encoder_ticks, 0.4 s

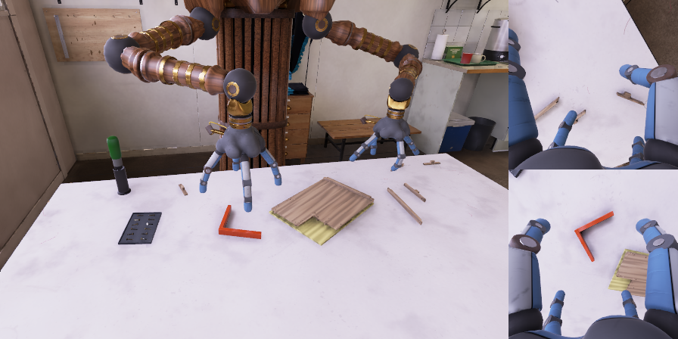R joints 41 82 -95 95 82 -85 -36, 720 -190 167, 0 0 -100, 0 100 0, 195, tips 0 -110 179, 109 0 179, 0 109 179, -109 0 179. L joints 87 74 -108 124 67 -84 43, 483 432 79, 0 0 -100, -100 -5 0, 121, tips 0 76 179, 146 0 157, 0 -64 179, -146 0 157. Torso joints 336. Base. Camera 1467 -303 629, -86 17 -48, 19 98 1
2516,2984,967,3124,2978,1078,1638,195,0,-110,179,109,0,179,0,109,179,-109,0,179,3042,2892,820,3454,2807,1091,2533,121,0,76,179,146,0,157,0,-64,179,-146,0,157,336,0,0,2048

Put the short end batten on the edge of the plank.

2515,2985,968,3123,2979,1077,1637,195,0,-110,179,109,0,179,0,109,179,-109,0,179,3160,2888,815,3426,2803,1099,2613,88,0,59,179,145,0,158,0,-45,179,-146,0,157,335,0,0,2048
